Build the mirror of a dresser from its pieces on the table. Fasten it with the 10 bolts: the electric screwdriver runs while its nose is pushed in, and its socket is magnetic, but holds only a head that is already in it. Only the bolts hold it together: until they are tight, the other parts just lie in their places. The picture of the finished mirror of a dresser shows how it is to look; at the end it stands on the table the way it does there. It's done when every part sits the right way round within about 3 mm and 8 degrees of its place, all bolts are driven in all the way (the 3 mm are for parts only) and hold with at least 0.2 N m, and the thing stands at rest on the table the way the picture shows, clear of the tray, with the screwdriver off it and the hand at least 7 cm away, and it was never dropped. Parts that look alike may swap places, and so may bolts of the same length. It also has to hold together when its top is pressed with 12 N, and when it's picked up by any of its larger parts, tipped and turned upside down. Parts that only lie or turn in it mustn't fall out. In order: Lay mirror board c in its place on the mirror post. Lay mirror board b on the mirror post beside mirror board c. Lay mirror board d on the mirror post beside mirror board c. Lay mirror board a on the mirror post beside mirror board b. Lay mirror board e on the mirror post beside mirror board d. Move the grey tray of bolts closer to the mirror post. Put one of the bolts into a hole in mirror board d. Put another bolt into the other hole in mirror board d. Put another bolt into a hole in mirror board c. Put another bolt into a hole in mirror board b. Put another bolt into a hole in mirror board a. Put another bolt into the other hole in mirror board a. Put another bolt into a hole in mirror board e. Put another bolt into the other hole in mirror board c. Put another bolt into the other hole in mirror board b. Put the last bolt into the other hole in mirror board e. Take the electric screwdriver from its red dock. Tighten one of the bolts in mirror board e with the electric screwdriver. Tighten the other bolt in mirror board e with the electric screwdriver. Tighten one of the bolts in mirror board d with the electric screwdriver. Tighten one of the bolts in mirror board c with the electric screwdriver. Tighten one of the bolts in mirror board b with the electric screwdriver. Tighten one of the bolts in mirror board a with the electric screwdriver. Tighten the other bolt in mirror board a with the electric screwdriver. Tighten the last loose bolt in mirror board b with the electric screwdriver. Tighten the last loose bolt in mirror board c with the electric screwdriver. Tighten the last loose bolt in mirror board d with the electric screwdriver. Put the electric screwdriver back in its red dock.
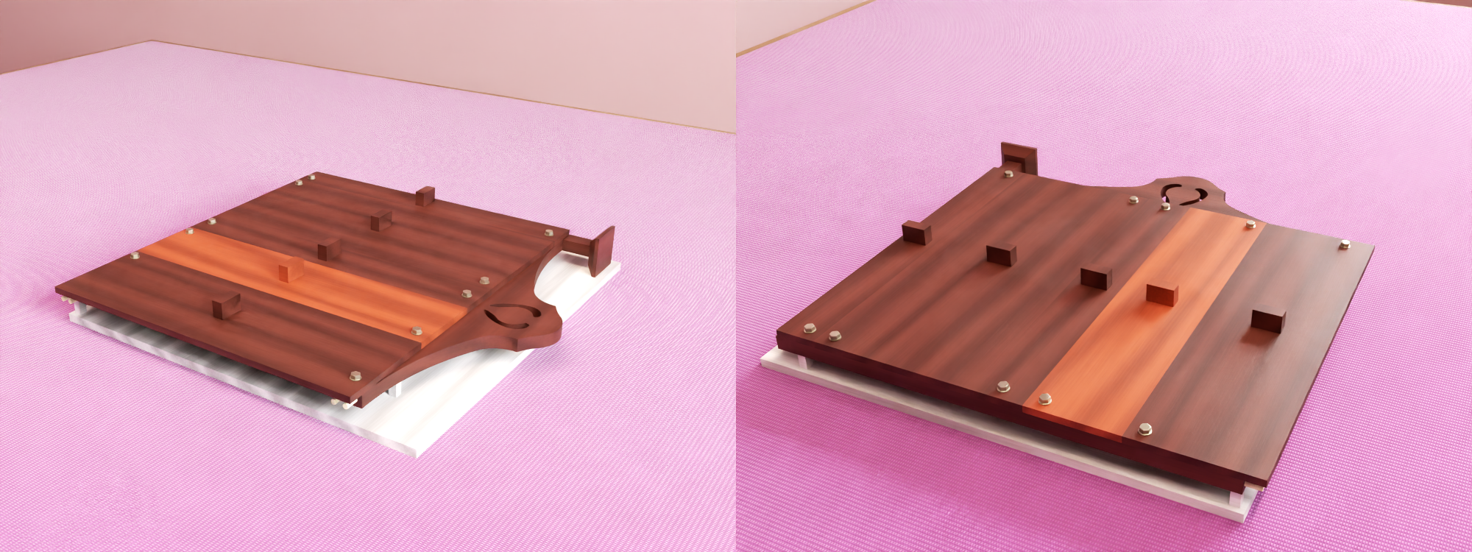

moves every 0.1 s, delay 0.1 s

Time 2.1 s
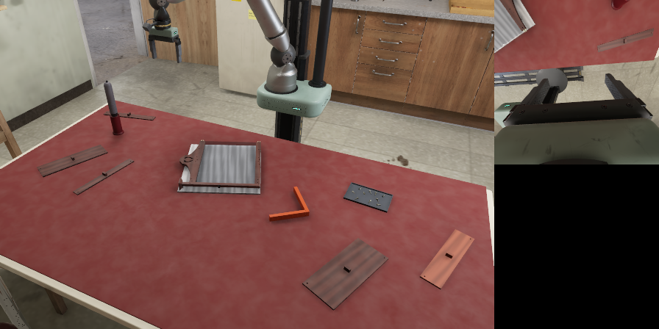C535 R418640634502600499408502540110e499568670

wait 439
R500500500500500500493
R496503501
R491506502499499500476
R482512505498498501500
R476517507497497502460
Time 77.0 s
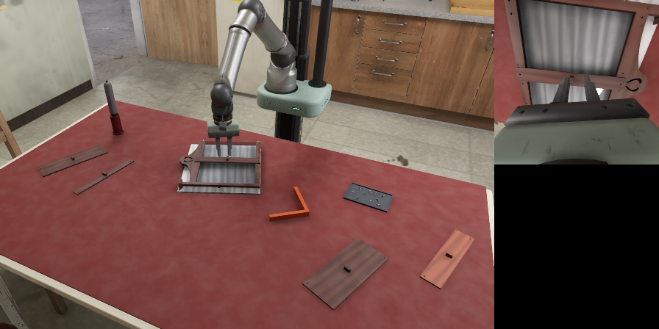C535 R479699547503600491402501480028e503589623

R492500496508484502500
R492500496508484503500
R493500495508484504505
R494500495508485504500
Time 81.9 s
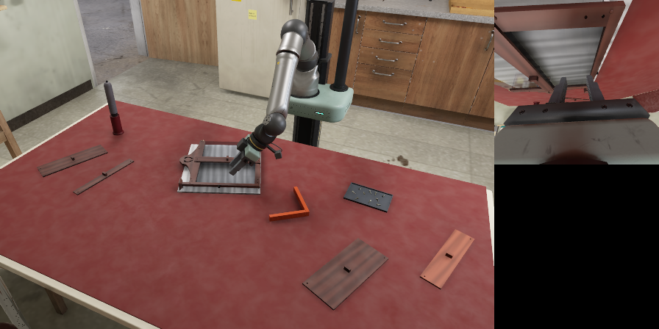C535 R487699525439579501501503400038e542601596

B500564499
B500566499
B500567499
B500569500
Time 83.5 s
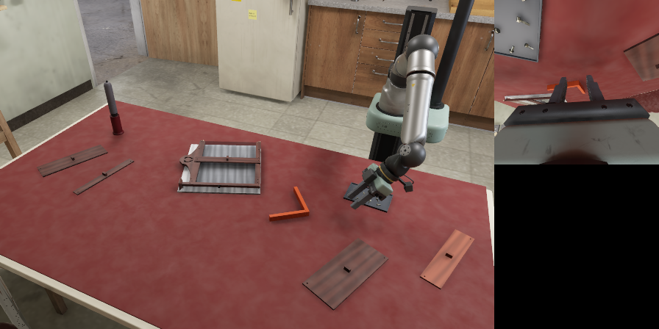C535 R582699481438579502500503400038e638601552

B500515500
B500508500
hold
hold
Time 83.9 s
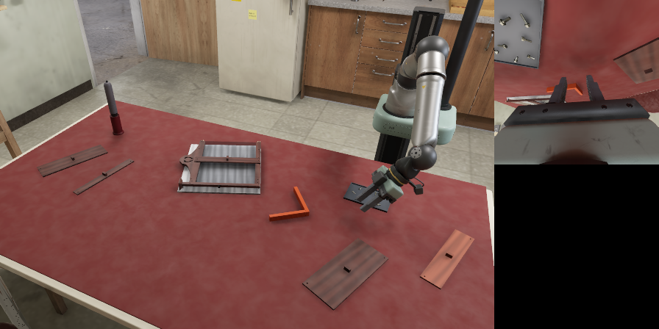C535 R587699479438579502500503400038e645601548

hold
hold
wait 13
R499500497500499501500
R497500492500497502500
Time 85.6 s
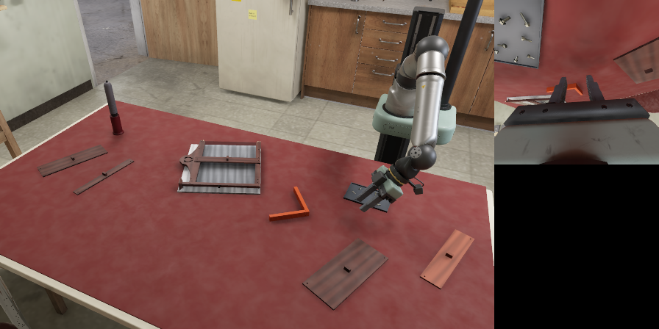C535 R587699479439579502500503400038e645601549

R493501483500494503500
R490501475500491505500
R488502468499488506500
R488501463498486507500
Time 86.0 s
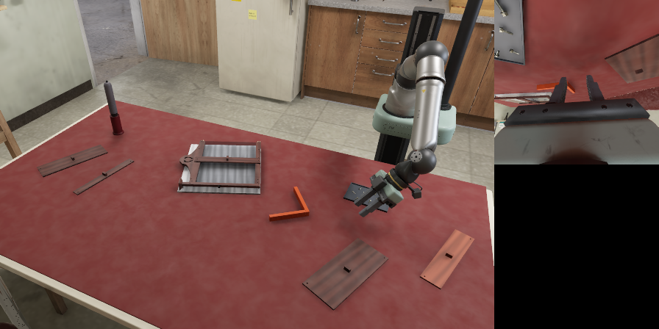C535 R584699472435576496509503400038e645606546

R486501460498485508500
R486501458498484508500
R485501459497484508500
R484500461496484508500
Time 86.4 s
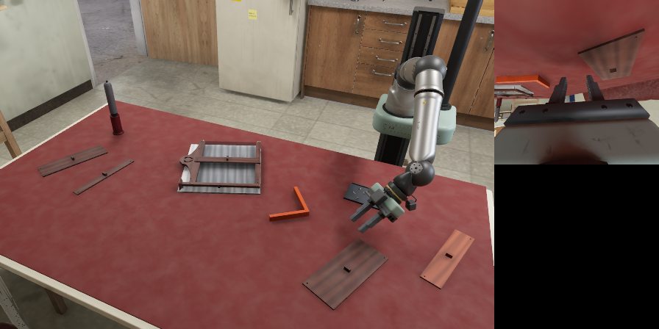C535 R577700454430568480531503405038e644616541

R485501461496484508500
R486502461495485507500
R487505463495486506500
R488507467496487506500
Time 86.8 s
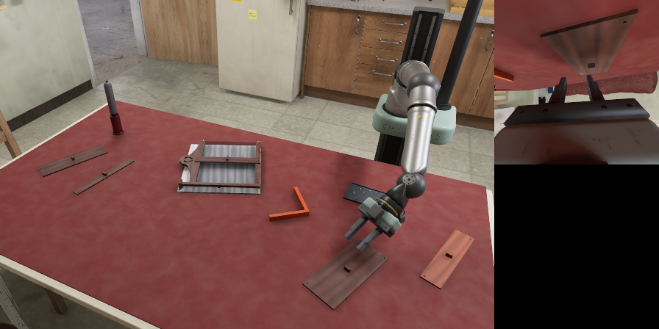C535 R570701437429558460551503414038e640629538

R490508475496489505500
R493509484497493503500
R496508490498496502500
R499508495
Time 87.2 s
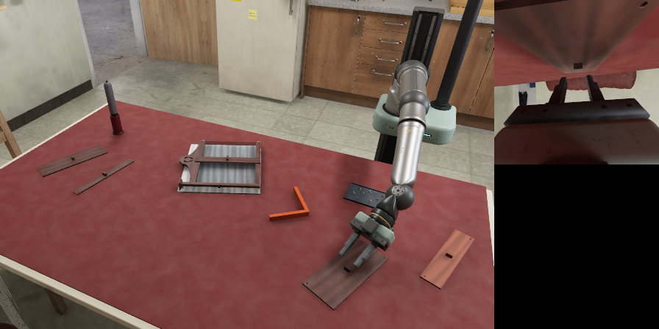C535 R565704426433552447563503422038e636644536

R500504499
hold
R500501500
hold
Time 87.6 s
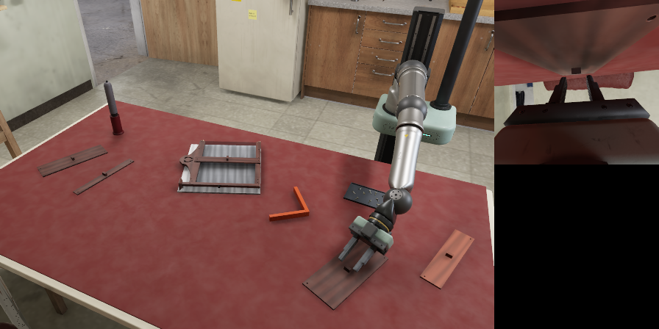C535 R565706425433550445565503424038e636647536

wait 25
R500501500
R500505500500500499500
R500507500
R500507500
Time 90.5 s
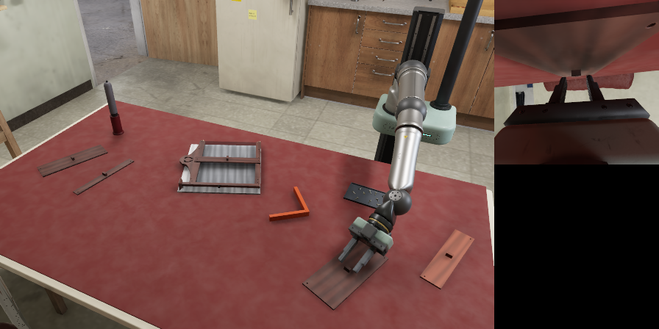C535 R565708425434551445565502424038e636648536

R500504499
hold
hold
R500501500500500500462
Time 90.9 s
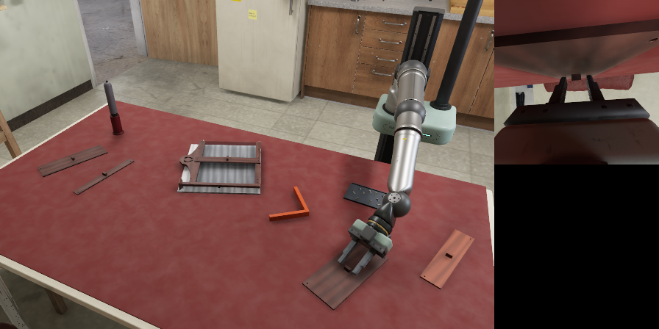C535 R565709424434551445565502424038e636651536

hold
hold
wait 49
R500499500
R500496500
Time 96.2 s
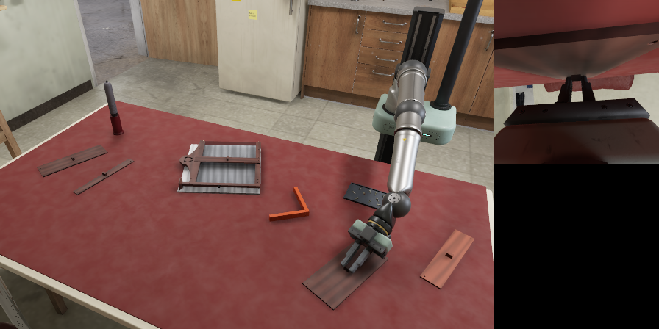C535 R565710424434551445565502424017e636651536

R500491500
R500485501
R498480503500501500500
R492478509500502500500
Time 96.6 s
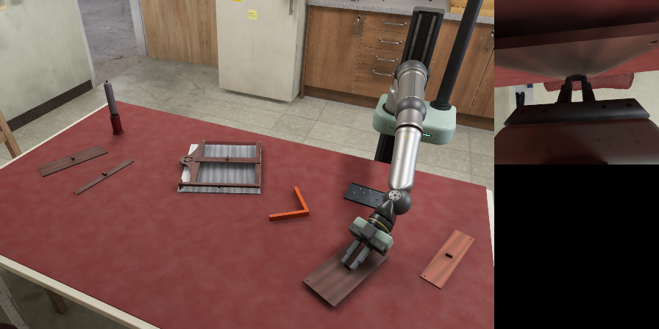C535 R565706424434551445565502424017e636647536

R485479516500503500500
R478481525500505500500
R474483531500507500500
R471484534500508500500
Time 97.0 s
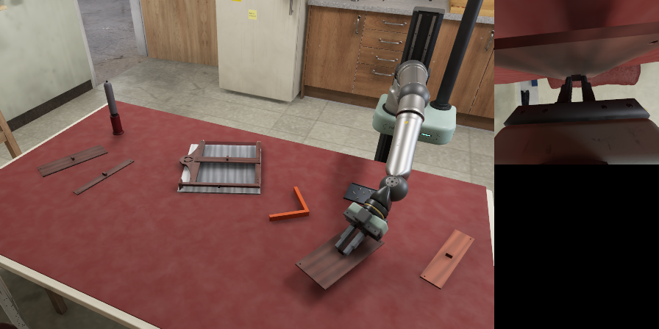C535 R559697432431551448561502421017e635634538

R470485536500508500500
R469487536501507500500e491476512
R469488536501507500500
R469491536500508500500
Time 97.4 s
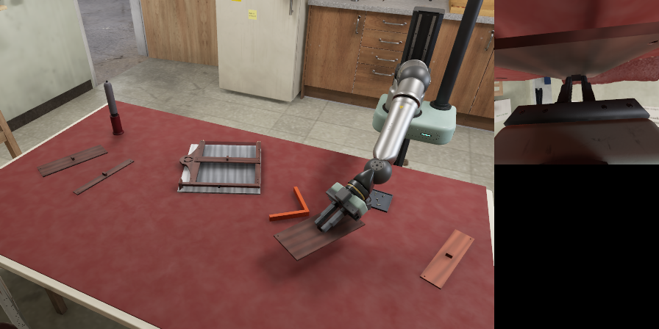C535 R546690448425551457552503414017e633622543

R470494537500508500500
R469496537500508500500
R468497537500508500500
R469498537500508500500
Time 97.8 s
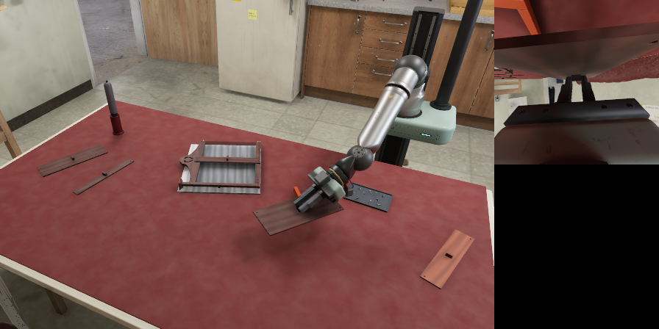C535 R532687464421551466541502409017e630616547

R469499538500508500500
R468498538500508500500
R467499537500508500500
R467498537500508500500
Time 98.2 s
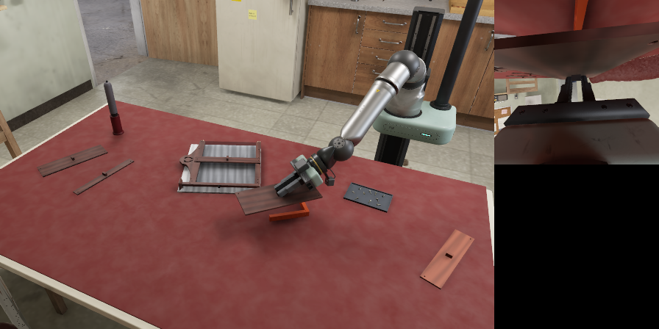C535 R518686482417551476530502405017e625613551

R468498537501508500500
R468498538500508500500
R468500538500508500500
R469503536500507500500
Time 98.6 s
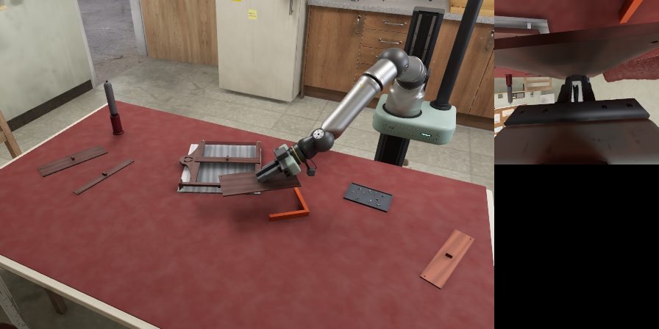C535 R504686499415551486517502402017e618613555

R470507535500507500500
R469510536500508501500
R469512535500508501500
R471513533500507500500
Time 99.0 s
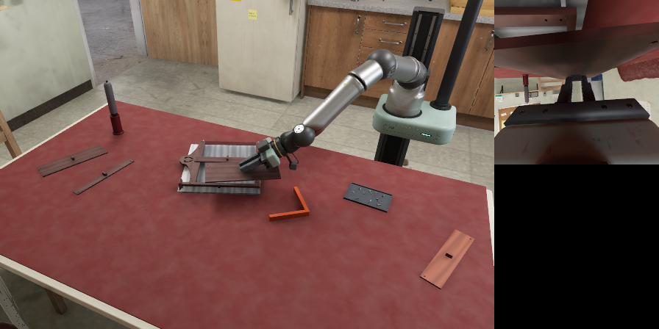C535 R492688513414551495507502400017e610617560

R473513530500506500500
R480514524500504500500
R487515519500503500500
R494514513
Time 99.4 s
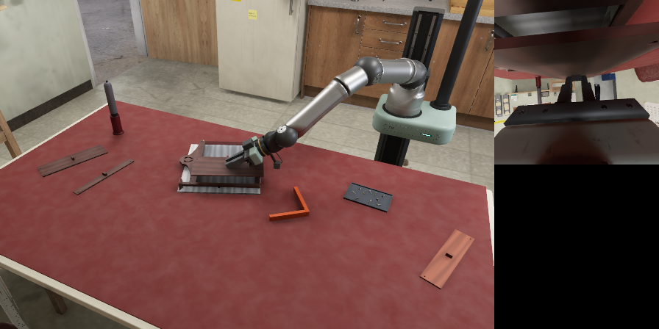C535 R480695529414551504497503400017e602624564

R498514507
R500510503
R500505502
R500501501
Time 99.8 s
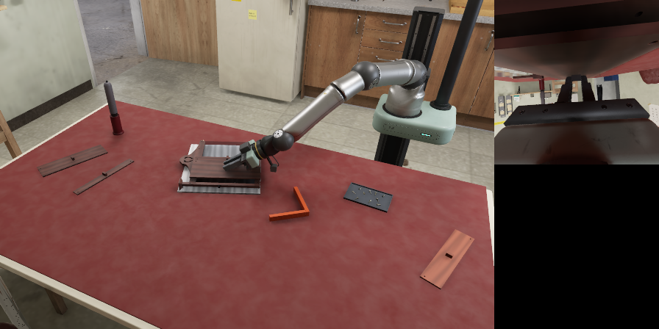C535 R478700533414551505495503400017e601628564

hold
R500500500
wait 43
R500500501
R500501502
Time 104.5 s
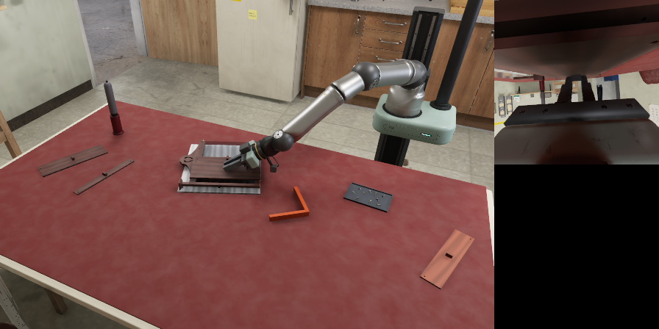C535 R478701533414551505495503400017e601628564

R500502502
R500503501
hold
hold
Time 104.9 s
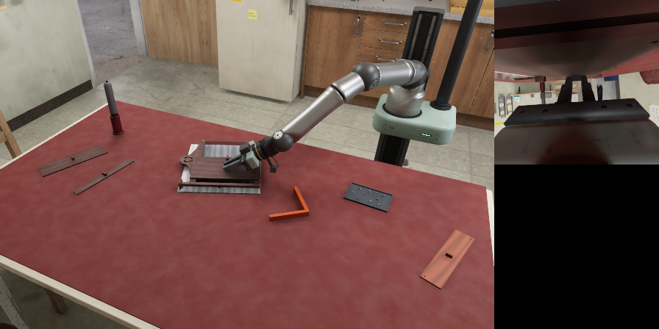C535 R478702534414551505495502400017e601629564

R501500501
hold
R500501501
hold
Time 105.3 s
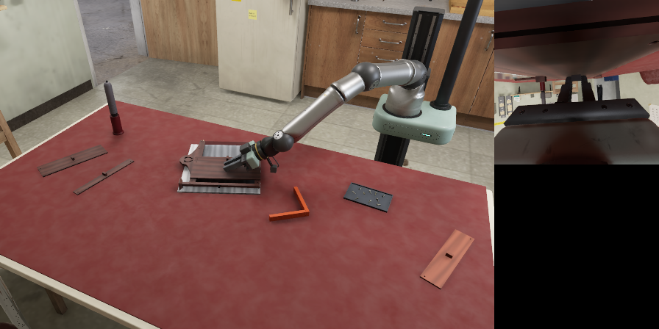C535 R478702534414551505495502400017e601628564

R499501501
R500502500
hold
R500501500
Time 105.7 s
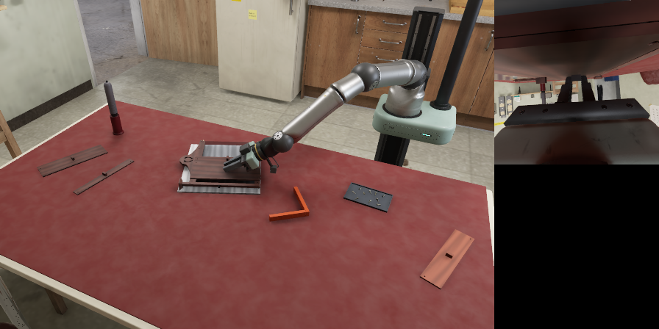C535 R478703534414551505495502400017e601629564

hold
R500501500
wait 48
R500501500500501500515
hold
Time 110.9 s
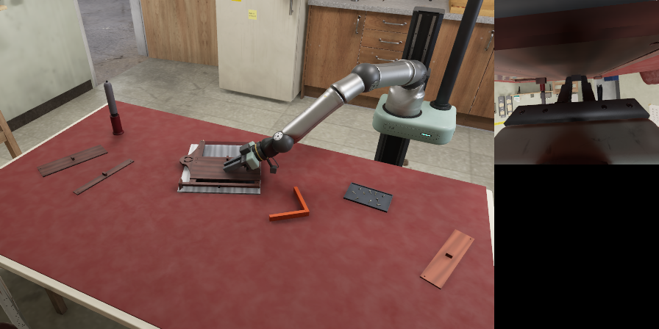C535 R478703534414551506495503400017e601629564

hold
hold
hold
R500497500
R500494500
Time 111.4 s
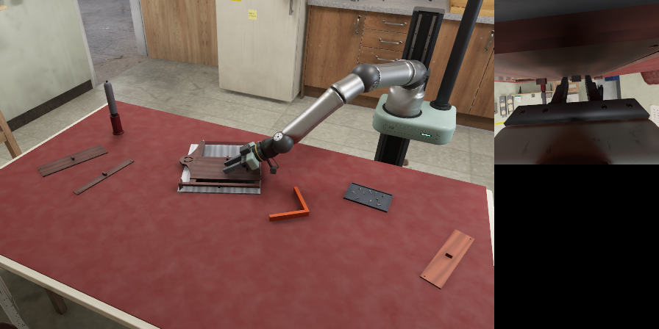C535 R478703534414551506494503400032e601630564

R504491497500501498500
R510489494500504497500
R520488491500508496500
R530493487500511493504
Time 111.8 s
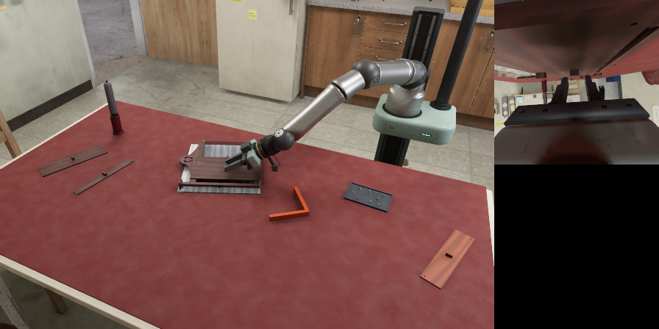C535 R480699533415553508492503400032e601626565

R535496484499513491500
R538500483498515491500
R541501481497516491497
R542501480497516490500
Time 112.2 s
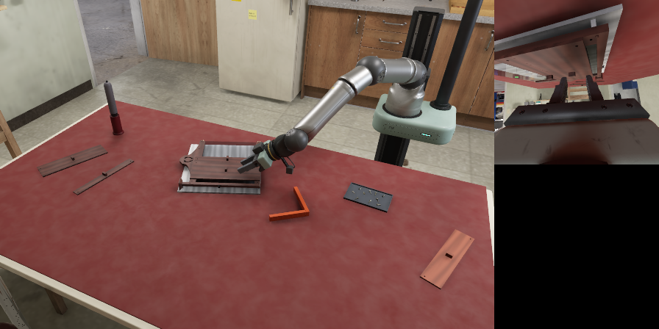C535 R495698526425562523473503404036e605623562

R541501481496516490500
R541502481496516491500
R542502482495516492500
R542501482495516492500
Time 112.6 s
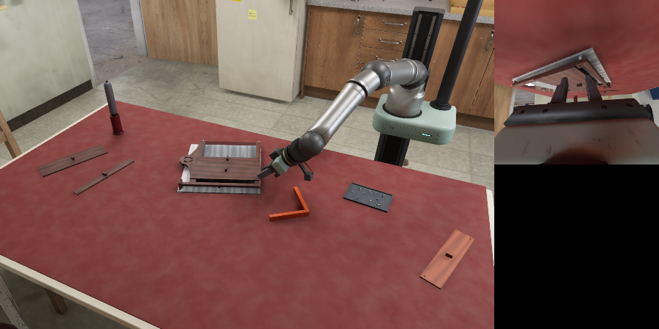C535 R514698517442574535451503413033e608626558

R542500481494515492505
R541501480494515492500
R540499480493516492500
R540500480493516493500
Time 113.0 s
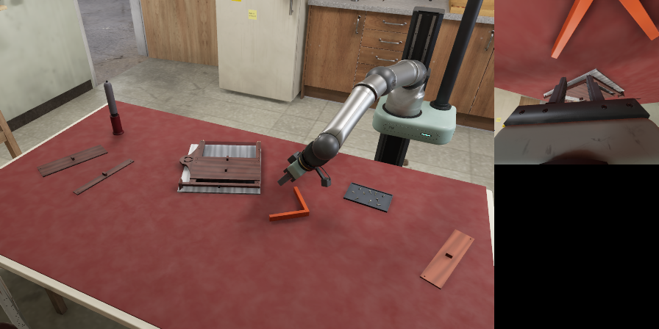C535 R533698508460583539432502426038e612629553

R541500481493516493500
R542501480492516494500
R540501481492516494500
R540501481491515495503
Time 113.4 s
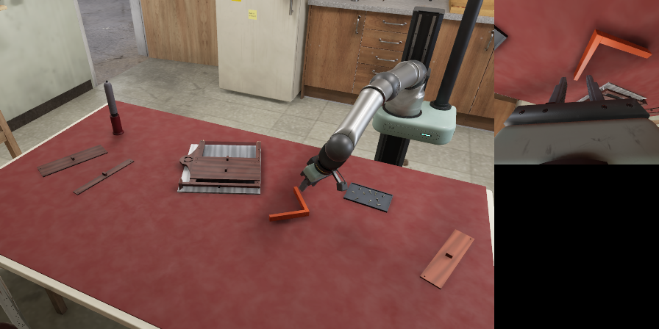C535 R552698499478590536417502445038e615631550

R540502481491515496500
R540500482491516496496e505483502
R540501481491515496500
R539499481490515496500
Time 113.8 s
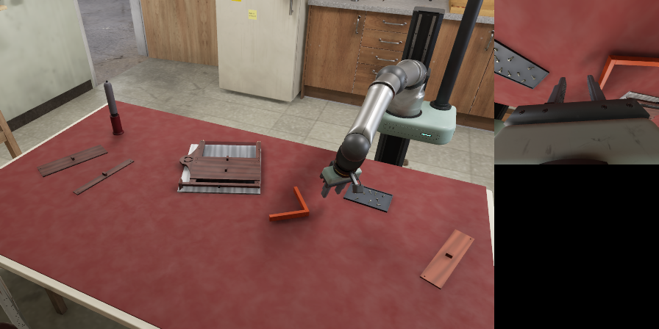C535 R570698489492596527406502466037e619625550

R539499481490515497500
R538500481490515498500
R539500481490515499500
R539500481490516499500
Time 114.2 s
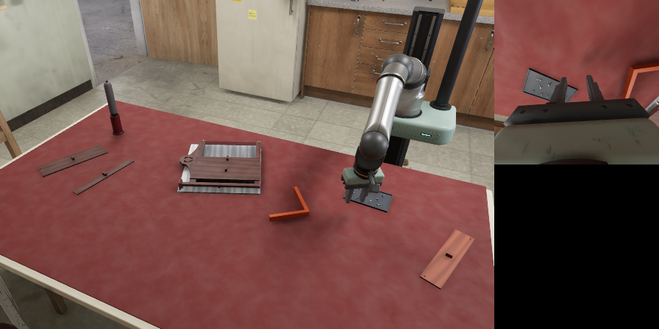C535 R588698480500599513401502489037e623615551

R538500479490516500500
R536501476490515501500
R535502474490515501500
R533503472490515501500
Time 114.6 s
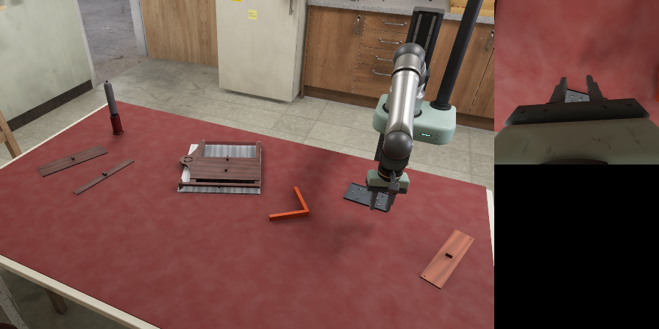C535 R604699470501600498401501513037e631607551

R532503470490515502500
R532503470490515503500
R533503470491515504500
R534503471491515504500
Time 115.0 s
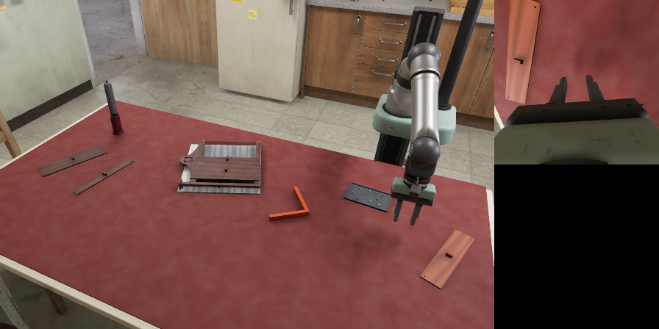C535 R619700456495598483407502536037e641607547

R534503471491515505500
R533504472491515505500
R531506473492514505500
R527507475493513505500
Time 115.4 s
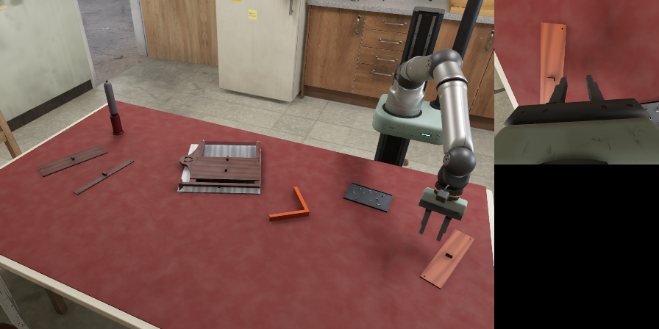C535 R633702442483595473418501557037e657610541

R521509480495510504500
R514510487497506503500
R507508494
R503507498
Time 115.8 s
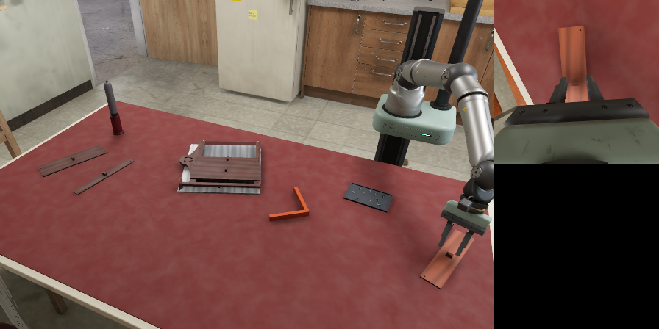C535 R642705433473591470427501569037e668620536

hold
hold
hold
hold
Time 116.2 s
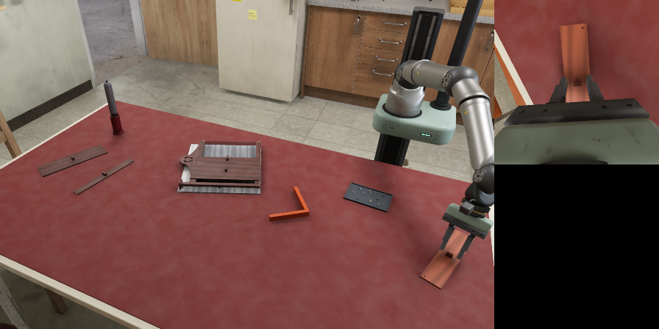C535 R643707433472591469427501569037e668621535

hold
R500500500500501500500
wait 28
R500502501
R499504501
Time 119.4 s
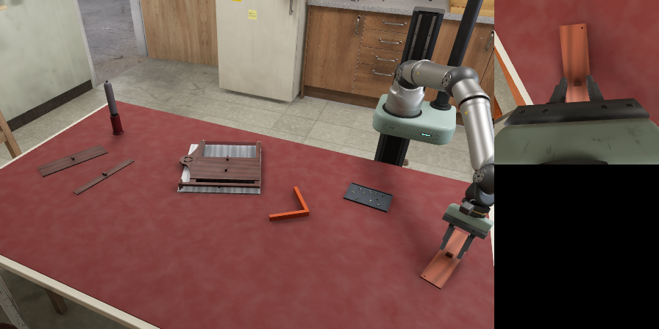C535 R643707433472591470428501569037e669621535

R499505500
R500506500
R500506499
R500504499
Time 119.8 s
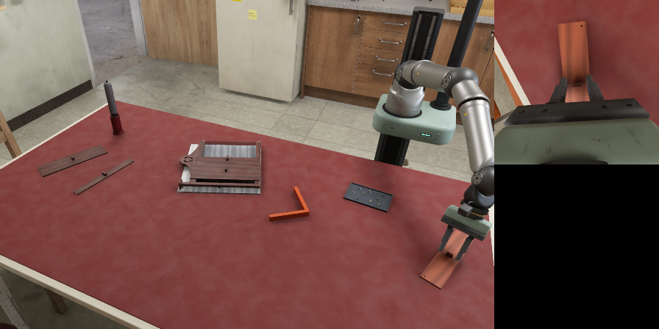C535 R643709433472591470428501569037e669622535

R500502500
hold
R500500500500499501463
hold
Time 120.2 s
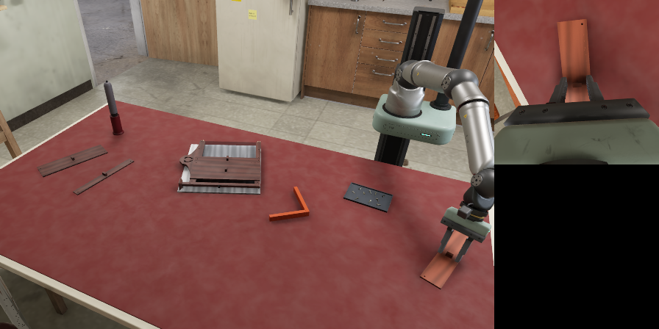C535 R643711433472591470428501569037e669623535

R500500500500500500500
hold
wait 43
R500499500
R500497500
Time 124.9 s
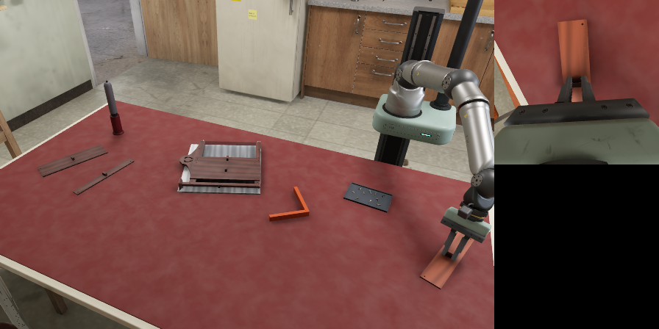C535 R643711433472591470428501569017e669623535

R500493500
R500488500
R499483501500499500500
R495482504500497500500
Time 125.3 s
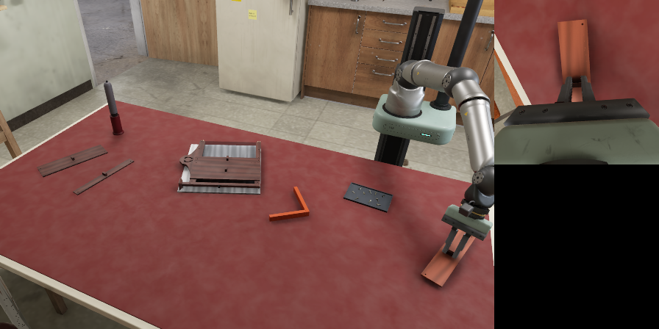C535 R643708433472591470428501569017e669621535

R491483507500494500500
R486489511500489500500
R482494515500486500500
R479495518500485500500
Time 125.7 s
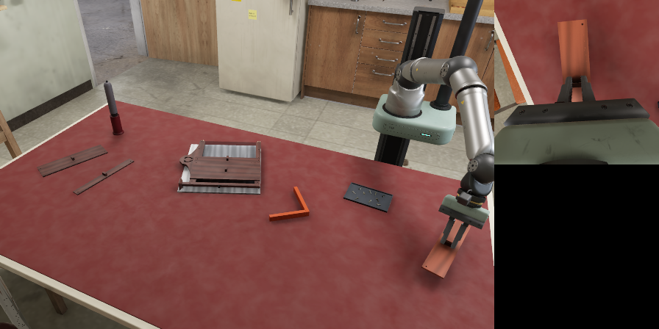C535 R639701436475591467421500561017e665612539

R478495519501484500500
R476496520501484500500
R476497520500484499500
R479496518500485499500
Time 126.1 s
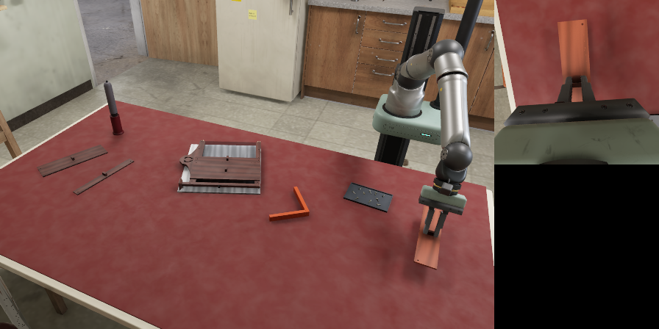C535 R630699445483591462408500540017e653602546

R482496515500488500500
R488498510500492500500
R493499506500495500500
hold
